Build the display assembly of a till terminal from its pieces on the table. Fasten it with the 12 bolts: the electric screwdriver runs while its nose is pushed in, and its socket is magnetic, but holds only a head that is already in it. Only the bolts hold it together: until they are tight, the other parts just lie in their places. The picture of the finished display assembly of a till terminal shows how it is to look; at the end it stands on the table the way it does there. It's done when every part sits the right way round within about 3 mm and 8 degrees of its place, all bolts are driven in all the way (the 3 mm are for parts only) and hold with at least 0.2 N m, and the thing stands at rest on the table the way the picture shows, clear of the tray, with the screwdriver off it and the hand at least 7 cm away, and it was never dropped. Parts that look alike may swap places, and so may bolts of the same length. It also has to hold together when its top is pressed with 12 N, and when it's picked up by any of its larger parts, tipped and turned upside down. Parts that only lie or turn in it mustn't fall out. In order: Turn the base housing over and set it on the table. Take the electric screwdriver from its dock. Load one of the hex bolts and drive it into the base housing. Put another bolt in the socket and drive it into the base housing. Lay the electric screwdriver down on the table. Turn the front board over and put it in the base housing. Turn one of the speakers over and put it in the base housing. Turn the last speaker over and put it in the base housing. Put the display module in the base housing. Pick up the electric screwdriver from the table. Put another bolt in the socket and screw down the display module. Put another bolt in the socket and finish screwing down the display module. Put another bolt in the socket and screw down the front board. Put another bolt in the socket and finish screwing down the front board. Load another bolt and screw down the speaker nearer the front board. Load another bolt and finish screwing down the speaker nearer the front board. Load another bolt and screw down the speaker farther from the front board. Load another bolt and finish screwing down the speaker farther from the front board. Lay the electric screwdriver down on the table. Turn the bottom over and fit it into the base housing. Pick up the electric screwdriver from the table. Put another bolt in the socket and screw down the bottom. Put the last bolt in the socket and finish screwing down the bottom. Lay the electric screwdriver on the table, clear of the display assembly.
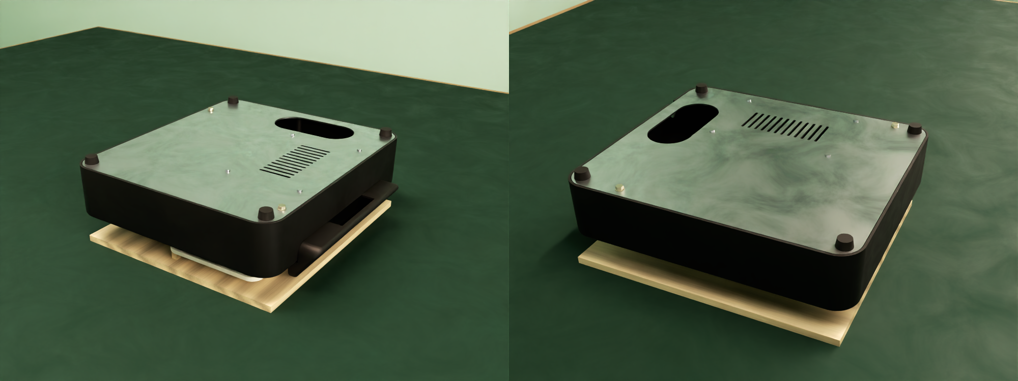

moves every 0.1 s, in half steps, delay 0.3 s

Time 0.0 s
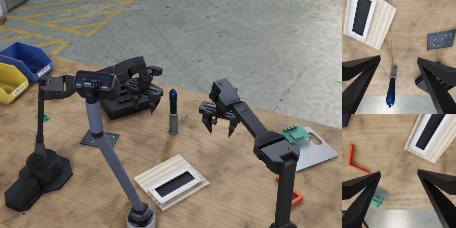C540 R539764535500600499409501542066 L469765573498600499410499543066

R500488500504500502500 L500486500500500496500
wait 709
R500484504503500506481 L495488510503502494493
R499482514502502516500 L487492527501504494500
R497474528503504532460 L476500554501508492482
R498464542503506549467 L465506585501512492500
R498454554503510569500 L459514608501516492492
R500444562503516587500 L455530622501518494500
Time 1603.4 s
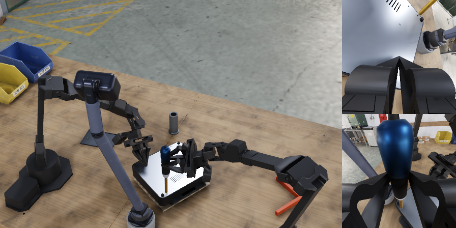C540 R488764505405529511511500599029 L470803537524568431456444430000

R512424521506502505500 L493430513504498496507
R521430554506506505500 L477428528508490499506
R529434585506508505500 L453444549516482506500
R535438608506510505500 L431466569521472512500
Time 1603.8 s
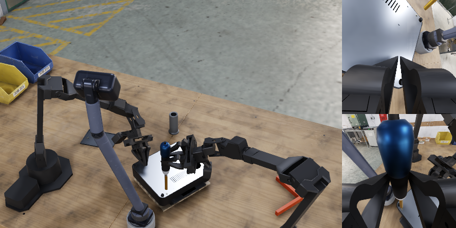C540 R488760505405530510510501599029 L469801537523568431456444430006

R538444617506512505500 L413486584526468519500
R538442617506512505500 L406496593528464521500
R539444615506512505500 L404502597528464521500
R537444614506512505500 L404506597528464521500
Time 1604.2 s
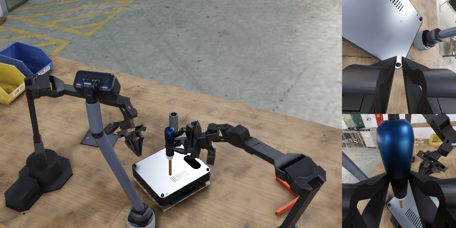C540 R493753518406530514515500599029 L462795544525575439468447422008

R537444612506510505500 L402512594528464521500
R539444609506510503500 L402518591526464523500
R538444602506510503500 L402522591526464523500
R535446594506510503500 L404528593526464523500
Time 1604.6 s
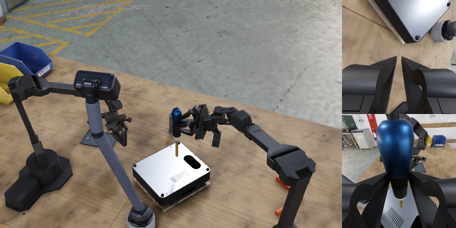C540 R499748536407529521522500598029 L446798560525586456492456410008

R531448588506508505500 L404530593526466521500
R528450581506506505500 L406534593524466521500
R526452575506506503500 L406538591524466521500
R523452569506506503500 L406544591522466522500
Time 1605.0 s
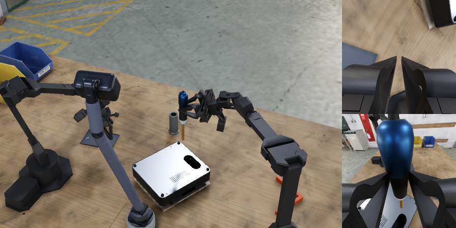C540 R505743553408530526527500596029 L431803575519594472516469406008

R522452563506506503500 L409546587520468522500
R520452556508506503500 L411548583518470522500
R519454552 L425548569514476520500
R517456546508504503500 L442548552513482513500
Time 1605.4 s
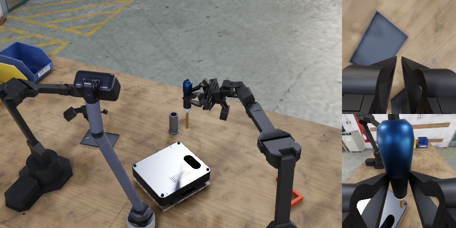C540 R509740565409530529531500595029 L416809589511599487537484409008

R514464536506504505500 L463544532509490509500
R510474523 L480540516506494505500
R505478513 L491528505
L496516502
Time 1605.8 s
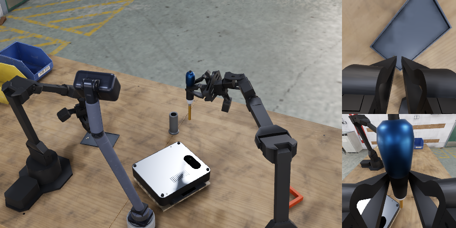C540 R512737574410530532533500594029 L404817600502600495550495414008

hold
hold
R502468498508502505500
hold
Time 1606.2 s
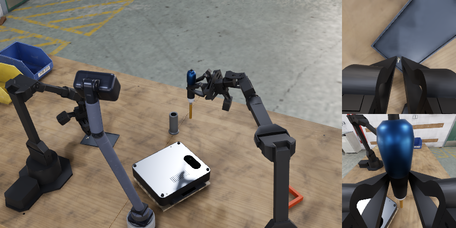C540 R513738577410530532534500594029 L403822601500600497552497414008

hold
hold
hold
hold
hold
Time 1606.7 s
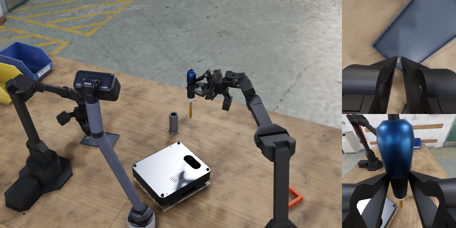C540 R513738577410529533534499594029 L403822601500600497552497414008

hold
hold
hold
hold
hold
hold
hold
hold
hold
L500500502
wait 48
L500498502502500500504
L498504502502506500500
L498512502502512498500
L496516500500516498500
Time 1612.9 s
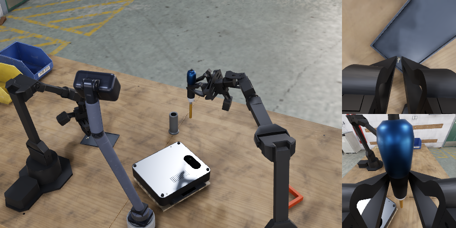C540 R513738577410529533534500594029 L403822601500600496552497414008

L498516500500512498500
L498516500
L498514500
hold
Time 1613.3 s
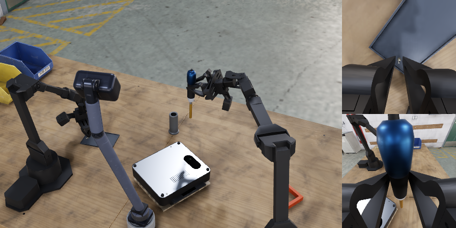C540 R513738577410529533534500594029 L402824601500600497546497411012

L498506502
L500504502500500500500
hold
hold
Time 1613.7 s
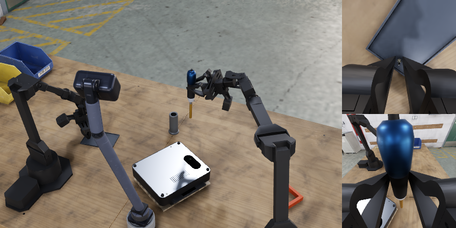C540 R513738577410529533534500594029 L402826601501600497545497411012

hold
L500502502500500500497
hold
hold
L500502500500500500497
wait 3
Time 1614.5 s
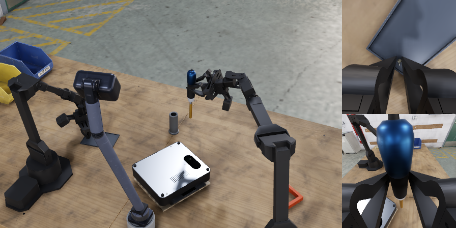C540 R513738577410529533534500594029 L402826601501600497545497411009

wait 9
L502502500
L510498501
L518494502502500498500
L522494500
L524494498
L520494500
L514494503502500498506
hold
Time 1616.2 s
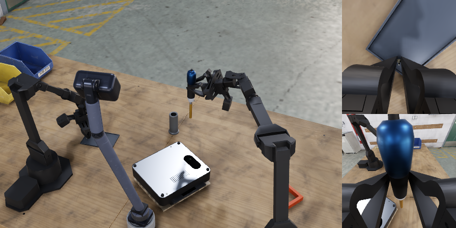C540 R513738577410529533534500594029 L403826601500600497545497411006

hold
hold
L509488509
L509474509504500496500
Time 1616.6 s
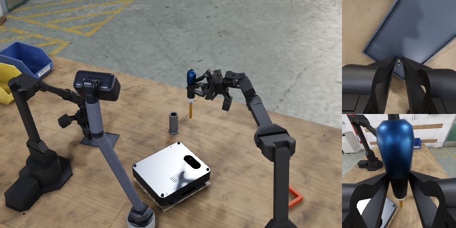C540 R513738577410529533534500594029 L404826600500600497545497411012

L507464507504500496497
L498464502504500496500
L492472499
L492482499
L494490499502500498500
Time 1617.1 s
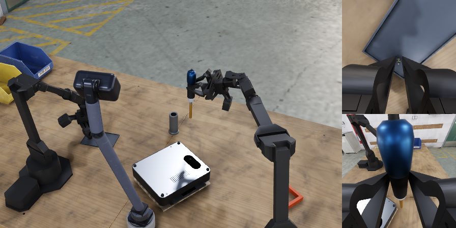C540 R513739577410529533534500594029 L404824599500600496545497411009

hold
hold
hold
hold
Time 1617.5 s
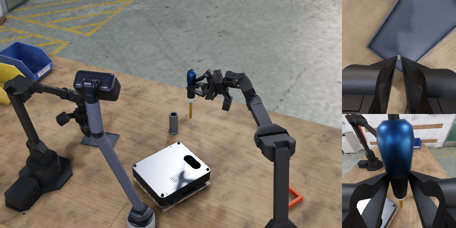C540 R513739577410529533534500594029 L403822599501600497545497411008

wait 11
R501464490 L498500502502498500500
R499460486 L496514502500496500500
R500458484 L494522501
R500456484 L494522499500496500500
L496516500
L498512500500498500500
hold
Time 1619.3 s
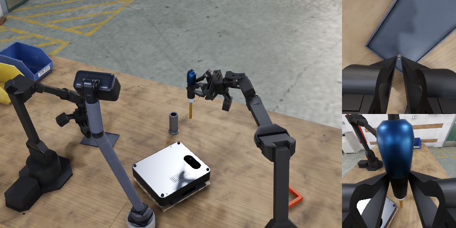C540 R513739577410529533534500594029 L402823599500600497545497411008

hold
L500504500
hold
hold
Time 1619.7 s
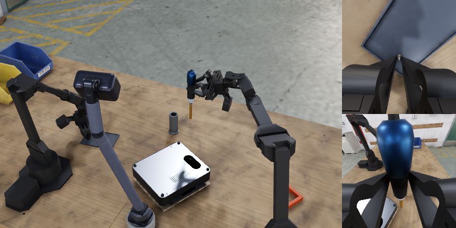C540 R513739577410530533535501594029 L402826599500600497546497411008

hold
hold
hold
hold
L500504500500498500491
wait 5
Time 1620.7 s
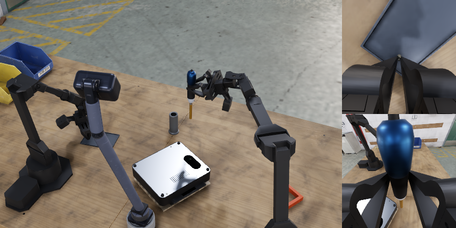C540 R513739577410530533535501594029 L402826599500600497546497411002

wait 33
L502496502
L508472505502500496500
L522448504503504492500
L548432501498512482500
L581430496493520469500
L610442487484526460500
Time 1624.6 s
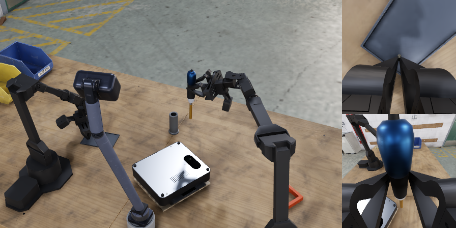C540 R513739577410530533535501594029 L402826599500600496546497411002

L630450483479530454500
L643454478477532449500
L645454479477532445500
L645450479480528442500
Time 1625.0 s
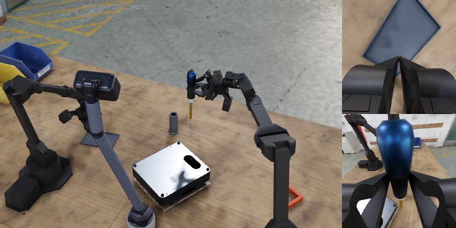C540 R513739577410530533535501594029 L411817597511599490537487408002

L645448483482526440500
L647448481484524438500
L649450479488524436500
L647448479491520435500
